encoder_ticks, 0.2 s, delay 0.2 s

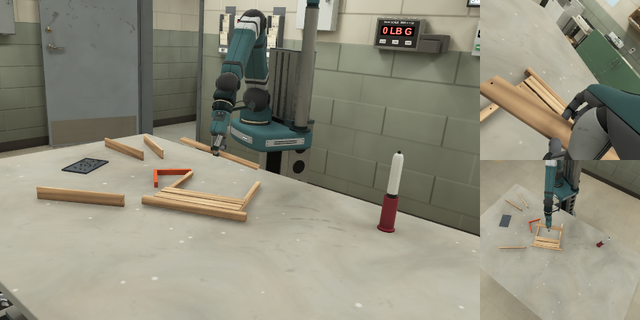R joints -50 21 109 14 -1, 411 442 127, 0 -1 -100, 63 77 -1, 19, tips 16 24 106, 17 70 107, 6 45 63. Torso joints 508. Base. Camera 905 1599 501, -42 -86 -29, -90 42 6
1478,2287,3284,2205,2038,19,16,24,106,17,70,107,6,45,63,508,0,0,2048

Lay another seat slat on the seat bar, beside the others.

1498,2374,3247,2148,2037,4,17,34,103,18,61,105,6,45,63,508,0,0,2048
